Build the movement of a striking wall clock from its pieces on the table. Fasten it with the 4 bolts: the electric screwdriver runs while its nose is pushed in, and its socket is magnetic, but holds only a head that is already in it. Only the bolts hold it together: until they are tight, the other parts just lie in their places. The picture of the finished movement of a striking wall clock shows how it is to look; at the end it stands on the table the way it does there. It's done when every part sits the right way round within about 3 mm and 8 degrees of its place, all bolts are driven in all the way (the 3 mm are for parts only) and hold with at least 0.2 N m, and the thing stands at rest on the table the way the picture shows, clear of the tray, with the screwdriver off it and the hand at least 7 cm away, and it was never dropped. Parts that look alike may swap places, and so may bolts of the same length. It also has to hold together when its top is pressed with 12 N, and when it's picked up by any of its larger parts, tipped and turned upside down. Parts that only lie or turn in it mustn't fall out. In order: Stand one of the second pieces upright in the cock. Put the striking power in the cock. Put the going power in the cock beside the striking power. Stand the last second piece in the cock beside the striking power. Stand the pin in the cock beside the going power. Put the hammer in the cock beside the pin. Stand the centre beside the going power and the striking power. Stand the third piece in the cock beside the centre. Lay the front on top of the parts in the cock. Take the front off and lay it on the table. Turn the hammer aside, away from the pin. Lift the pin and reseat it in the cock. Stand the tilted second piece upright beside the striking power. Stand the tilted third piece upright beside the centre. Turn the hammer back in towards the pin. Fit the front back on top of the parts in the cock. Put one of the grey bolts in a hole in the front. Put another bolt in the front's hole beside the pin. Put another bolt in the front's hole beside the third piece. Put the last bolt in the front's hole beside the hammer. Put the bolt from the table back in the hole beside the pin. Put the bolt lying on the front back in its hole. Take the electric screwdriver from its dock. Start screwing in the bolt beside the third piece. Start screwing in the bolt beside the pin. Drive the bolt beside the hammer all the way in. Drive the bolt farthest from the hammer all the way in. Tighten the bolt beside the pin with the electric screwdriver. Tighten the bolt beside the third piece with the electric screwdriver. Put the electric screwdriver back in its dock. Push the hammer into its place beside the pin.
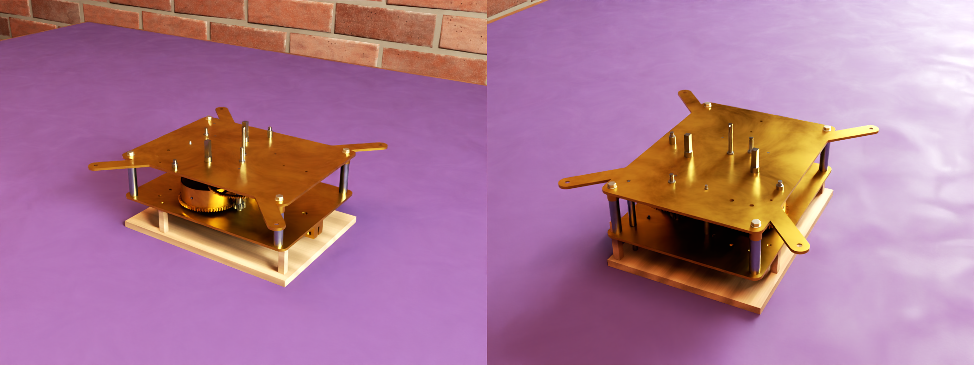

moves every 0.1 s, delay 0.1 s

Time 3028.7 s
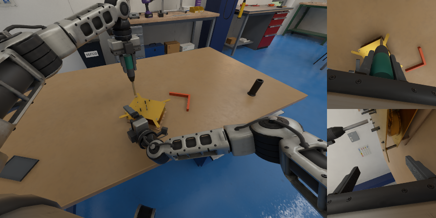C545 R463599334439518577505598481107e562559285 L463568376500600499582500557034e427527315 E514545

L502504498500501500500
L501501500
hold
hold
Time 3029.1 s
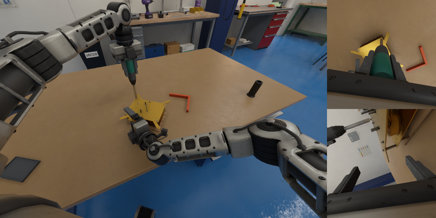C545 R463600333438518577505598481107e562560285 L464570375500600500583500556034e427529315 E514545

hold
L500499499
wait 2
L500499500
hold
L501500500
L501501500
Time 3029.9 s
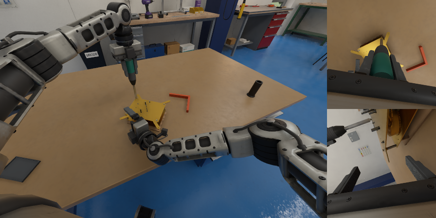C545 R463600333438518577505598481107e562560285 L464570375500600500583500556034e427529315 E514545

L500501500
L500501500500499500500
hold
hold
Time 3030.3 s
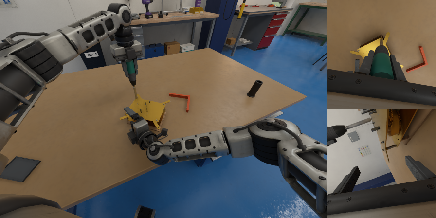C545 R463600333438518577505598481107e562560285 L464571375500600500582500557034e427530315 E514545

hold
hold
hold
hold
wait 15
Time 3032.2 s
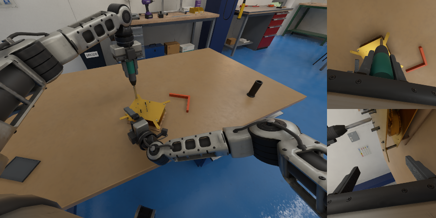C545 R463600333438518577505598481107e562560285 L464571375500600500582500557034e427530315 E514545

hold
hold
hold
hold
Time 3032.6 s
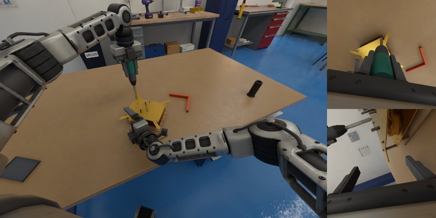C545 R463600333438518577505598481107e562560285 L464571375500600500582500557034e427530315 E514545

hold
hold
hold
hold
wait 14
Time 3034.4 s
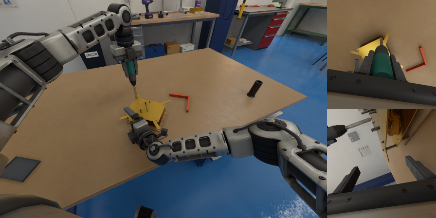C545 R463600333438518577505598481107e562560285 L464571375500600500582500557034e427530315 E514545

hold
hold
hold
hold
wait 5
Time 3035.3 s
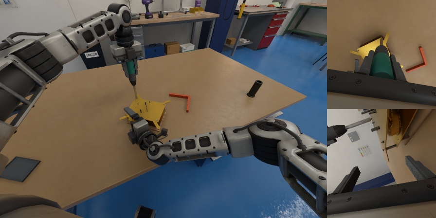C545 R463600333438518577505598481107e562560285 L464571375500600500582500557034e427530315 E514545

hold
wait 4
L500502500
L500505500
L500508500
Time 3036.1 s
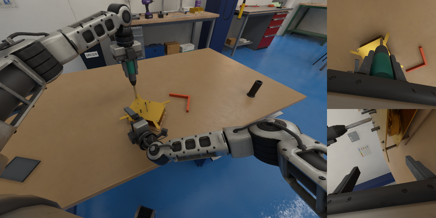C545 R463600334438518577505598481107e562560285 L464571375500600500582500557034e427530315 E514545

L500508500
L500507500
hold
L500507500
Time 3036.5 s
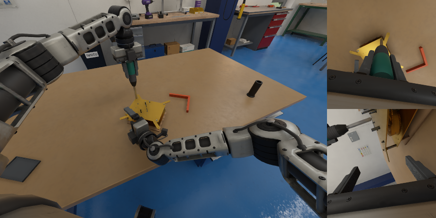C545 R463600334438518577505598481107e562560285 L464572375500600500582500557034e427530315 E514545

L500508500
hold
L500508500
hold
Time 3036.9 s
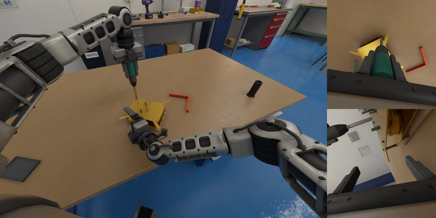C545 R463600334438518577505598481107e562560285 L464572375500600500582500557034e427530315 E514545

L500509500
hold
hold
hold
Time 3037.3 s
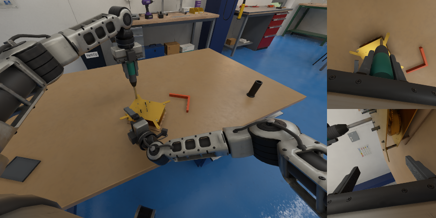C545 R463600334438518577505598481107e562560285 L464573375500600500582500557034e426530315 E514545

hold
hold
hold
L500509500
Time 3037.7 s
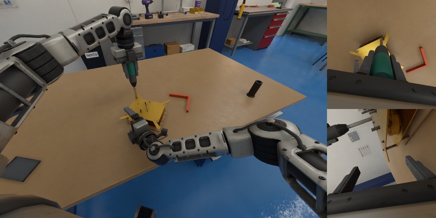C545 R463600334438518577505598481107e562560285 L464573375500600500582500557034e427531315 E514545

hold
hold
hold
hold
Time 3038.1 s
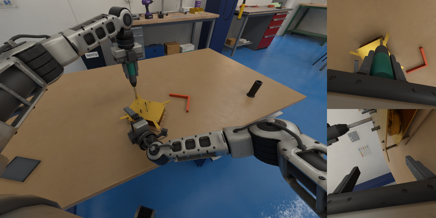C545 R463600334438518577505598481107e562560285 L464573375500600500582500557034e426531315 E514545

hold
hold
L500509500
hold
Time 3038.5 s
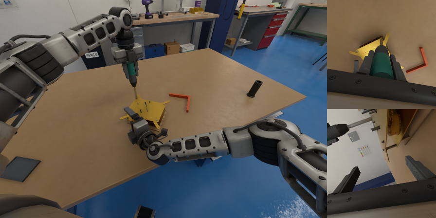C545 R463600334438518577505598481107e562560285 L464573375500600500582500557034e426531315 E514545

hold
hold
hold
hold
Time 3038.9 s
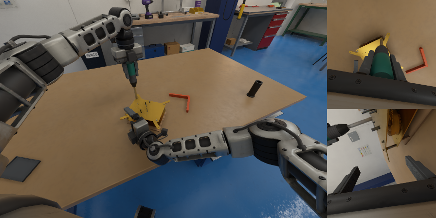C545 R463600334438518577505598481107e562560285 L464573375500600500582500558034e426531315 E514545

hold
hold
hold
Le519549500
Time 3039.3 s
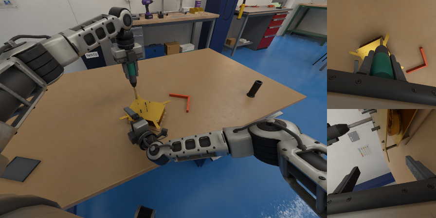C545 R463600334438518577505598481107e562560285 L464573375500600500582500557034e426531315 E514545

hold
hold
hold
hold
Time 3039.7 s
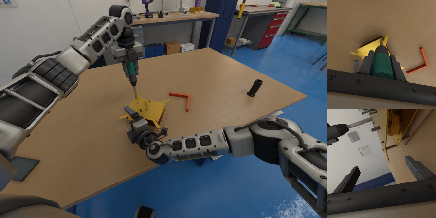C545 R463599334438518577505598481107e562560285 L464572375499600500582501557034e431541315 E514545

hold
hold
hold
hold
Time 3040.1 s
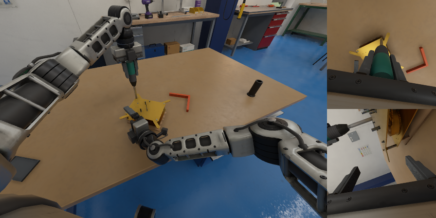C545 R463599334438518577505598481107e562560285 L464572375500600500582500557034e431541315 E514545

hold
hold
hold
hold
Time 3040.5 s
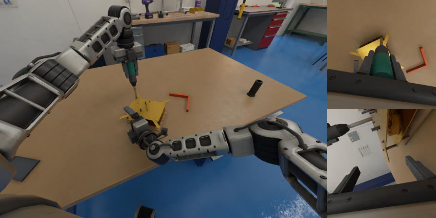C545 R463599334438518577505598481107e562560285 L464572375500600500582500557034e431541316 E514545

hold
hold
hold
hold
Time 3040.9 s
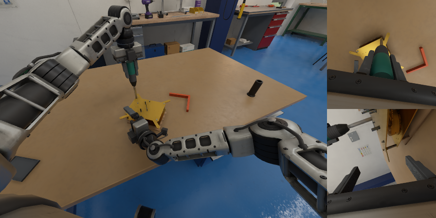C545 R463599334438518577505598481107e562560285 L464572375500600500582500557034e431541316 E514545

hold
hold
hold
hold
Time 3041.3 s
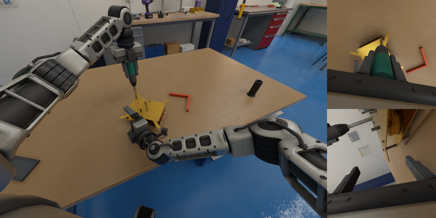C545 R463599334438518577505598481107e562560285 L464572375500600500582500557034e431541316 E514545

hold
hold
hold
hold
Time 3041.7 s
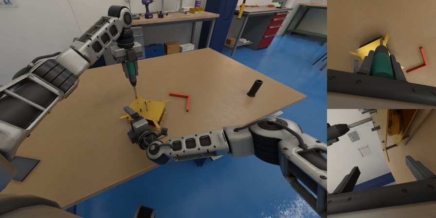C545 R463599334438518577505598481107e562560285 L464572375500600500582500557034e431541316 E514545

hold
hold
hold
hold
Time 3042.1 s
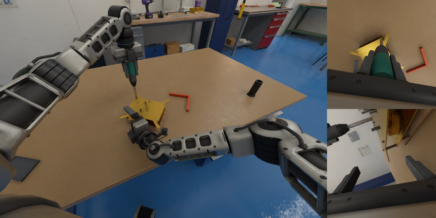C545 R463599334438518577505598481107e562560285 L464572375500600500582500557034e431541316 E514545

hold
hold
hold
hold
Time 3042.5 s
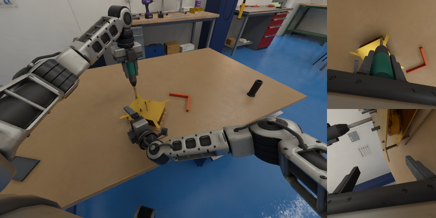C545 R463599334438518577505598481107e562560285 L464572375500600500582500557034e431541316 E514545

hold
hold
hold
hold
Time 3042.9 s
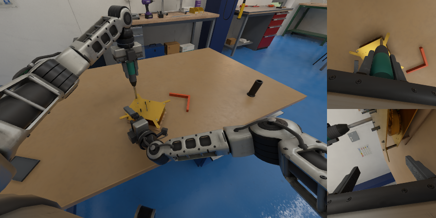C545 R463599334438518577505598481107e562560285 L464572375500600500582500557034e431541316 E514545

hold
hold
hold
hold
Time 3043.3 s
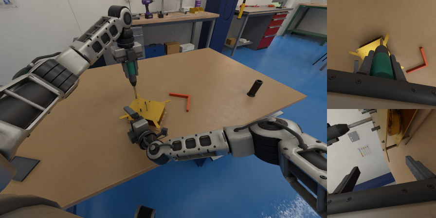C545 R463599334438518577505598481107e562560285 L464572375500600500582500557034e431541316 E514545

hold
hold
hold
hold
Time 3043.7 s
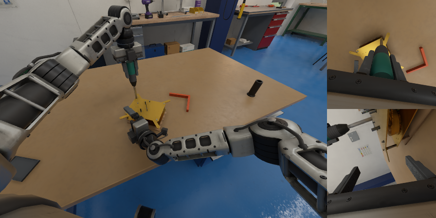C545 R463599334438518577505598481107e562560285 L464572375500600500582500557034e431541316 E514545

hold
hold
hold
hold
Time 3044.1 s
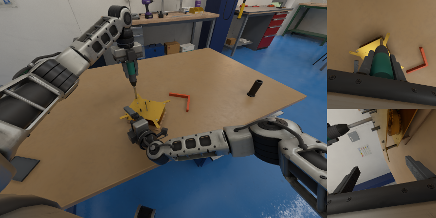C545 R463599334438518577505598481107e562560285 L464572375500600500582500557034e431541316 E514545

hold
hold
hold
hold
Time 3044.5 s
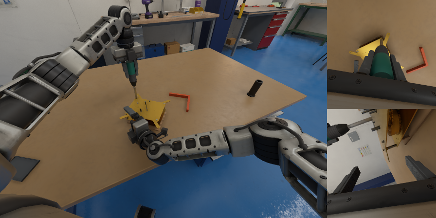C545 R463599334438518577505598481107e562560285 L464572375500600500582500557034e431541316 E514545

hold
hold
hold
hold
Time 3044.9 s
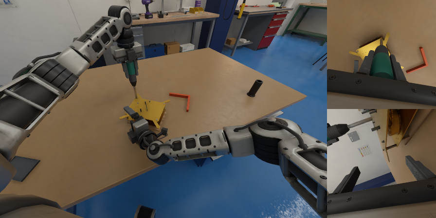C545 R463599334438518577505598481107e562560285 L464572375500600500582500557034e431541316 E514545

L500507500
L500504500
L500500500e497497500
L501497500
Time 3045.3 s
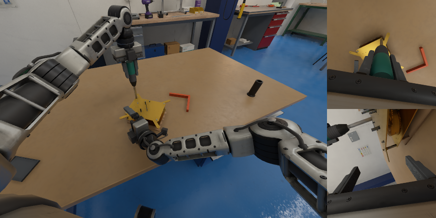C545 R463599334438518577505598481107e562560285 L464572375500600500582500557034e431541315 E514545

L500495500e498493500
L500492500
L501485497500501500500e497488500
L505481493500502500500e495486500
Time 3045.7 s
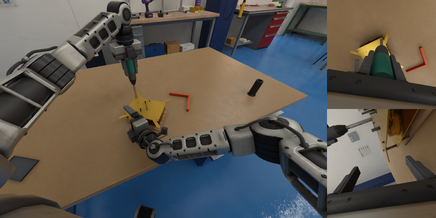C545 R463598333439518577505598481107e563559285 L464569375500600500582500557034e431537315 E514545

Re499499499 L510481486500504500500e492487499
L519480476500507500500e490486498
L527481467500509500500e489482497
L529487462499510500500e490483497
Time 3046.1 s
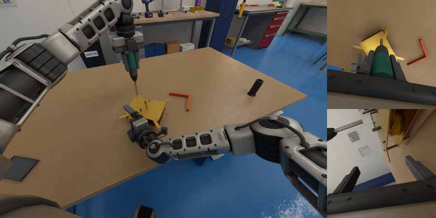C545 R463598334438518577505598481107e563559285 L469561369500600500586500551034e428531315 E514545

L530491460499511499500e492481497
Re501503501 L531500459499512500500e495483498
L531506460499512500500e500484498
L529510463499510500500
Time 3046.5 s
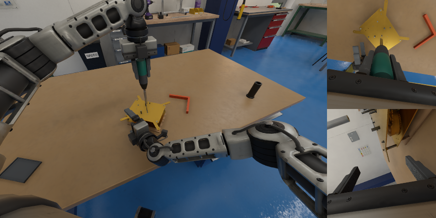C545 R463601333438518577505598481107e562561284 L482561352500600500593500536034e424526314 E514545

L522512470499508499500
L512517482500505499500e500505501
L504516493
L501508498
